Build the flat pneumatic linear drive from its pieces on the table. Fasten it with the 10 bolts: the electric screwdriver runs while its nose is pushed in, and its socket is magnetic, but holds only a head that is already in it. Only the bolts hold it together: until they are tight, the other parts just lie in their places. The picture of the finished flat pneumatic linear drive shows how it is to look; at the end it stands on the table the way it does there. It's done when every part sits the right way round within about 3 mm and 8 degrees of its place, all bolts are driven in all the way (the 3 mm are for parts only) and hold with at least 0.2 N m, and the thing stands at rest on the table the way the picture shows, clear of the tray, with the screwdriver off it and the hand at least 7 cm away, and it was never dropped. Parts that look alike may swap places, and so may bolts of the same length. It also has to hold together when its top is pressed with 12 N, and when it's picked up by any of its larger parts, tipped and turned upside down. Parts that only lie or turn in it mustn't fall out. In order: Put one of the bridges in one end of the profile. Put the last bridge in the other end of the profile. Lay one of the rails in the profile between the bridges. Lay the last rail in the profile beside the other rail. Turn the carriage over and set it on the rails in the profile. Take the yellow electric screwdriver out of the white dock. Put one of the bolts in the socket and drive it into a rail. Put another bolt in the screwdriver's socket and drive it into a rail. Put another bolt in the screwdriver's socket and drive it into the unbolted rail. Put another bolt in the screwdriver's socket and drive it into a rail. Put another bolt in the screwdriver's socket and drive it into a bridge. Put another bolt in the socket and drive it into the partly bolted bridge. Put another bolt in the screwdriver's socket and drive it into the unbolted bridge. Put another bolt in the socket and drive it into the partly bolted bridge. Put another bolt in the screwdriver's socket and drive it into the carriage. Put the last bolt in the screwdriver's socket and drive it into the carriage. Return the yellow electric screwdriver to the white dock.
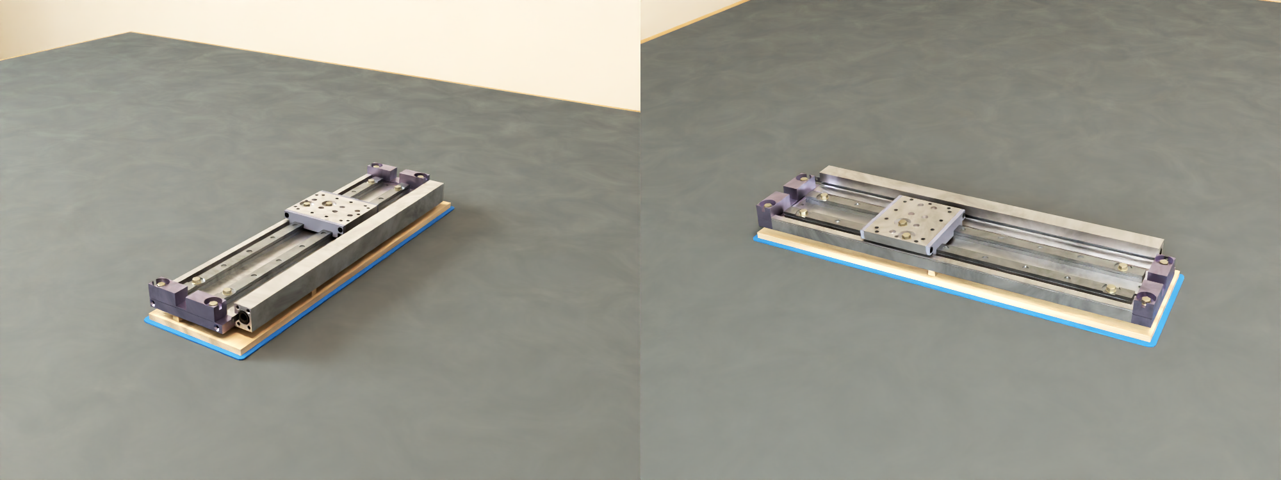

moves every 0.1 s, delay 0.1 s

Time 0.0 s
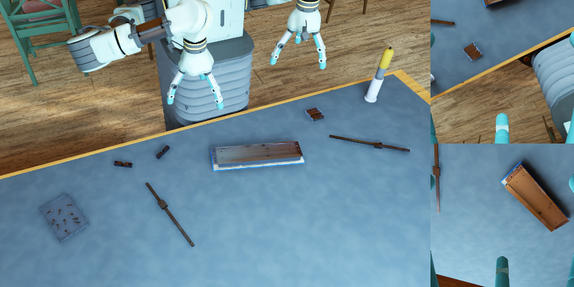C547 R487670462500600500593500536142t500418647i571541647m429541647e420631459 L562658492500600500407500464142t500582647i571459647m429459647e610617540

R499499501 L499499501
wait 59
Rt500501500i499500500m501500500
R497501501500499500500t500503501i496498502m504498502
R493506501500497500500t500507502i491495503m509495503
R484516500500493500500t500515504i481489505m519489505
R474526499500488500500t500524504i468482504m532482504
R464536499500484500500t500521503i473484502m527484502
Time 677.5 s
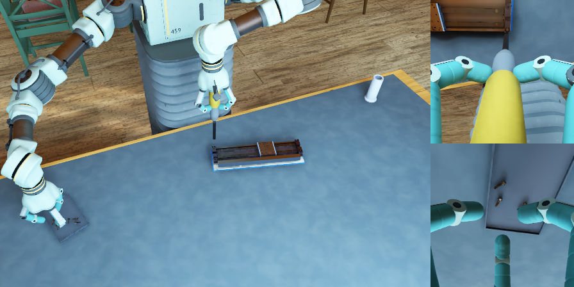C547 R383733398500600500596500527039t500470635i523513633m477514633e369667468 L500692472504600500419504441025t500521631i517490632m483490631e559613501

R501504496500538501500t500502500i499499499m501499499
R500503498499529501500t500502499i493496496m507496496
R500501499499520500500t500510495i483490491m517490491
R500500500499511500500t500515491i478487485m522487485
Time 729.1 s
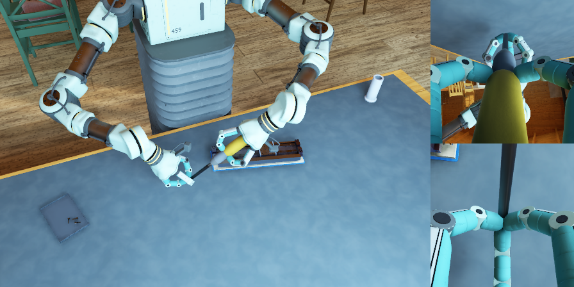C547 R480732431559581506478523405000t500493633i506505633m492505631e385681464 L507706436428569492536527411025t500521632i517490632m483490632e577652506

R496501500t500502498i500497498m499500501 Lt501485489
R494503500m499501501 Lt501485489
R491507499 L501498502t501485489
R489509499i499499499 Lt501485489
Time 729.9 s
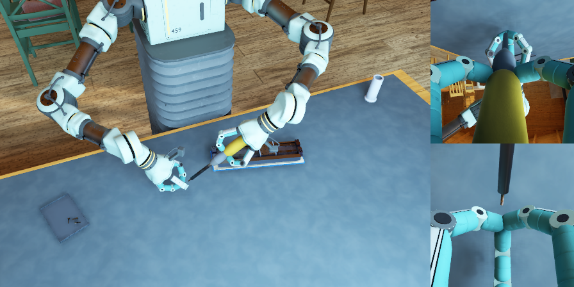C547 R474737430559581505478522405001t500494632i507504633m490506632e382682466 L507706436428569492536527411025t500521632i517491632m483490632e577652506

Lt501485489
R504495502 Lt501485489
L501498502t501485489
Lt501485489
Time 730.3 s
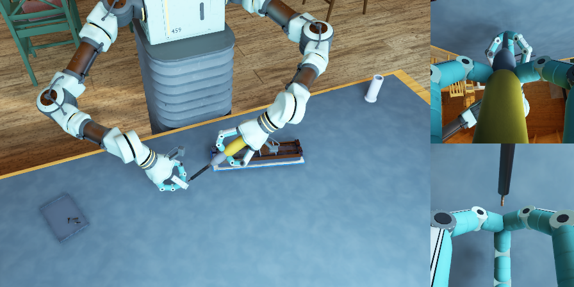C547 R475736430559581505478522405001t500494632i507504633m490506632e382682466 L507706436428569492536527411025t500521632i517491632m483490632e577652506

Lt501485489i481515483
R499499501 Lt501485489
R498500501 Lt501485489
R498502501 Lt501485489
R498502502 Lt501485489
R499502502 Lt501485489
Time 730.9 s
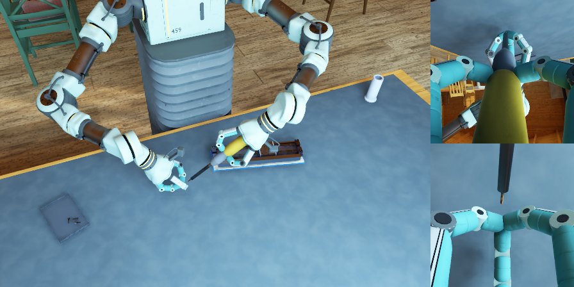C547 R474737430559581505478522405001t500494632i507504633m490506632e382682467 L507706436428569492536527411025t500521632i517491632m483490632e577652506

Lt501485489
Lt501485489
Lt501485489
Lt501485489
Lt501485489
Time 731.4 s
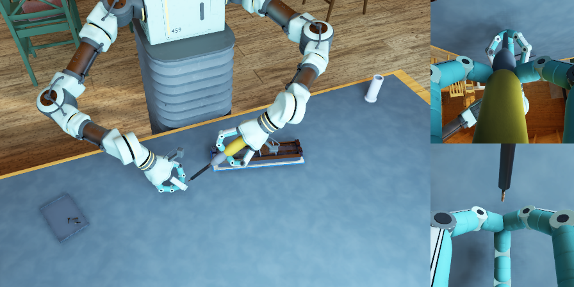C547 R474738430559581505478522405001t500494632i507504633m490506632e381683467 L507706436428569492536527411025t500521632i517491632m483490632e577652506

Lt501485489
Lt501485489
Lt501485489
Lt501485489
Lt501485489
R500498501 Lt501485489
Lt501485489
Lt501485489
Lt501485489
Lt501485489
Lt501485489
Lt501485489
Lt501485489
Lt501485489
Lt501485489
Lt501485489
Lt501485489
Lt501485489
Lt501485489
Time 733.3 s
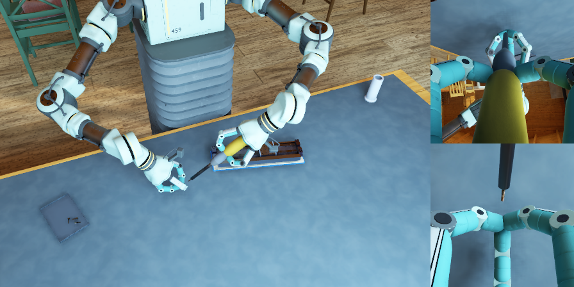C547 R474738430559581505478522405001t500494632i507504633m490506632e381683467 L507706436428569492536527411025t500521632i517491632m483490632e577652506

Lt501485489
Lt501485489
Lt501485489
Ri498499499 Lt501485489
R498496500t500504497i493496495m506497496 L503495503t501485489
R493492499501501500500t500509493i487492489m512493491 L507492504499500500500t501485489
R485487496503505501500t500511492i485491486m514492489 L516487507496503497500t501485489
R478485494507511503500t500514489i482489482m516491486 L526485511492506494500t501485489
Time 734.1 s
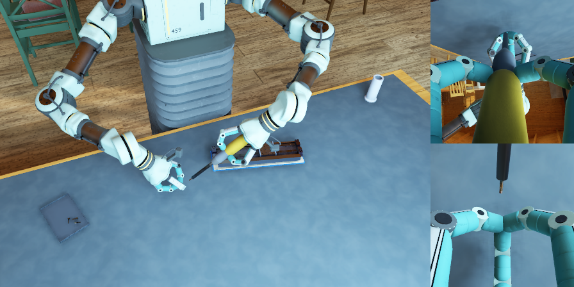C547 R472736430559581505477523405000t500495631i505503632m492505630e381682467 L508705437428569492536526410025t500521632i517491632m483490632e577652506

R472486491512520505500t500512491i484490485m514492488 L534484516487510489500t501485489
R469490490518529507500t500514489i482488482m516490485 L538485521484514485500t501485489
R468494490522536508500t500511491i484490485m514491488 L540487523481517482500t501485489
R469497490524540509500t500504496i492494493m508495495 L540489523481519480500t501485489
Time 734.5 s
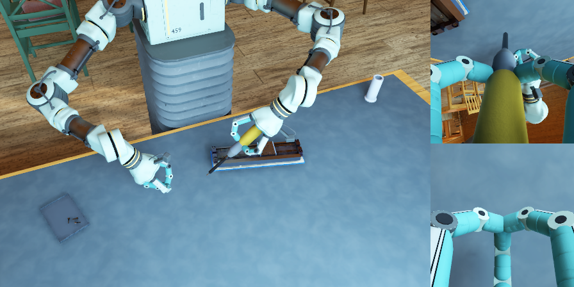C547 R462732426555584504451536420000t500496631i505504632m493505631e376678468 L521701442438577489525506403025t500521632i517491632m483490632e585645512

R469500490524542509500t500495500i503501499m499500500 L541490524481520479500t501485489
R470501490524543509500t500496501i503501501m500500502 L541489524483521479500t501485489
R469501491523543510500t500494501i505503501m497502502 L542490525484522478500t501485489
R470499491521544510500t500497501i503502501m498501501 L541491524486523478500t501485489m513509489
